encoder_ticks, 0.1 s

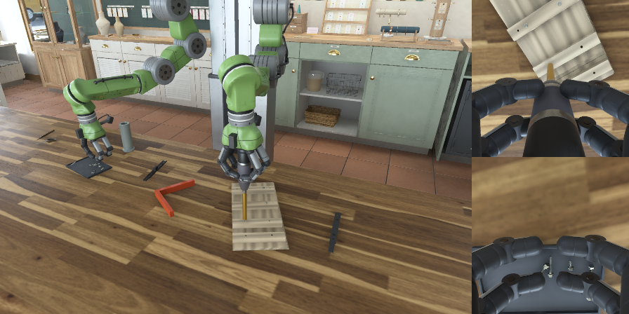R joints 21 -27 78 41 40 -120 -58, 418 -332 26, -8 2 -100, 20 98 0, 11, tips 18 -14 131, 18 13 130, -18 13 131, -18 -13 130. L joints 12 1 76 30 53 -141 -53, 534 302 161, -5 2 -100, 9 100 1, 11, tips 18 15 130, 18 -13 130, -18 -9 129, -18 10 130. Torso joints 701. Base. Camera 1195 603 589, -80 -39 -46, -43 90 -1
2288,1743,2935,2520,2507,680,1384,11,18,-14,131,18,13,130,-18,13,131,-18,-13,130,2187,2054,2916,2394,2653,440,1449,11,18,15,130,18,-13,130,-18,-9,129,-18,10,130,701,0,0,2048

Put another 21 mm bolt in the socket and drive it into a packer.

2288,1743,2935,2519,2507,679,1385,11,18,-14,131,18,13,130,-18,13,130,-18,-13,130,2187,2055,2923,2388,2658,434,1453,0,18,10,127,17,-5,127,-19,-4,126,-19,4,127,701,0,0,2048
